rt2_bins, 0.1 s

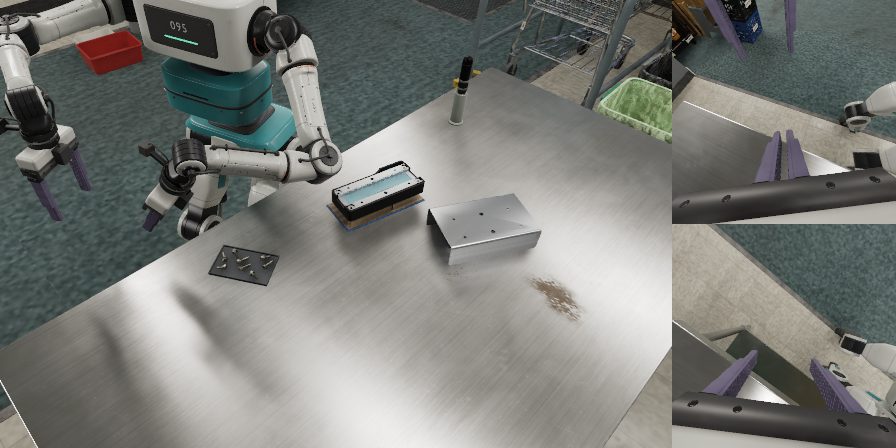R 530 -75 913, 0 0 -100, -98 -18 0, 96. L 483 112 884, 11 -53 -84, -98 -17 -1, 10. Base. Camera 1074 875 1745, -64 -31 -70, -45 89 1

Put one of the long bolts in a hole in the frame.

0 129 131 128 128 129 129 63 127 130 129 128 128 130 235 128 128 140
